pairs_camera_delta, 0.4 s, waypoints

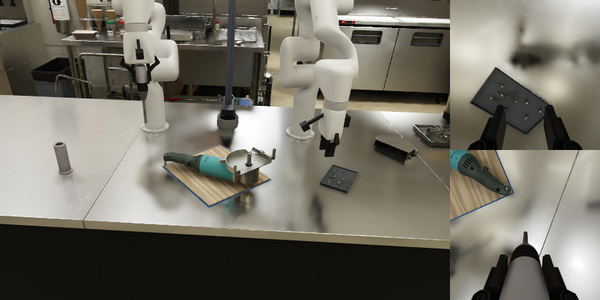R -295 -258 1211, 3 95 32, -97 11 -23, 37. L 356 -10 1193, -2 88 48, -10 -48 87, 43. Camera 674, 3 -88 -48

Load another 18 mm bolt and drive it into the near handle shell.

R: position x=+0 y=-1 z=-1 grip=-37 | L: position x=+24 y=+31 z=-10 rotation rx=+1.0 ry=-24.2 rz=-13.1 grip=-28
